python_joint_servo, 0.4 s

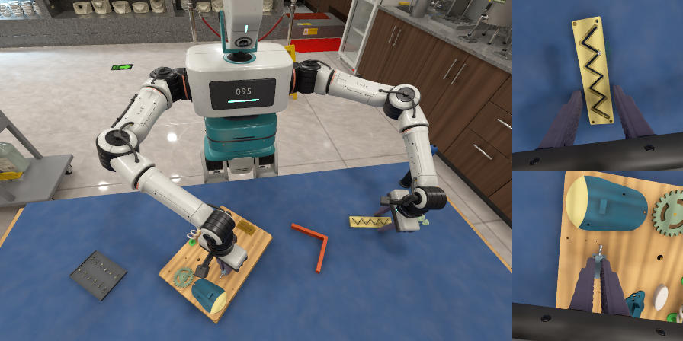R joints 90 19 -109 73 -83 72 95, 535 -111 39, -1 0 -100, -68 -73 1, 10. L joints 94 52 -124 66 -74 79 -91, 452 466 22, -28 4 -96, -95 16 28, 48. Torso joints 333. Base. Camera 804 -82 768, -67 13 -73, 17 99 2
right.servo_j([1.571, 0.336, -1.909, 1.272, -1.456, 1.253, 1.660])
right.gripper.move(0.010)
left.servo_j([1.642, 0.914, -2.170, 1.148, -1.287, 1.383, -1.589])
left.gripper.move(0.048)
torso.move(0.333)
base.move(0.000, 0.000, 0.000)

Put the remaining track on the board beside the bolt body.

right.servo_j([1.565, 0.338, -1.912, 1.272, -1.460, 1.247, 1.661])
right.gripper.move(0.000)
left.servo_j([1.638, 0.916, -2.170, 1.150, -1.288, 1.378, -1.588])
left.gripper.move(0.009)
